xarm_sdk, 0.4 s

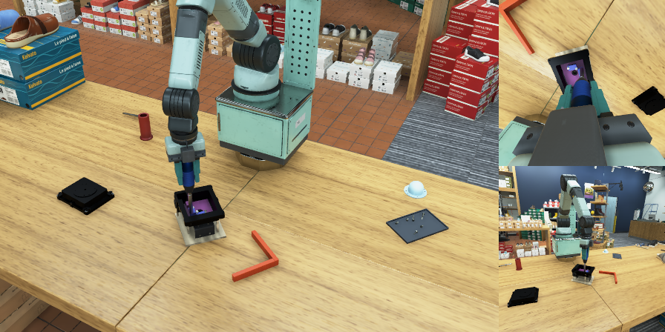R 449 5 191, -1 0 -100, 71 -71 0, 33. Camera 1320 670 973, -72 -40 -57, -48 88 0
arm.set_servo_cartesian([448.6, 4.9, 190.9, -179.7, 0.4, 44.9])
arm.set_gripper_position(301)

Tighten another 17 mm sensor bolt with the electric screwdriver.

arm.set_servo_cartesian([449.0, 3.8, 192.2, -180.1, -0.1, 44.8])
arm.set_gripper_position(10)
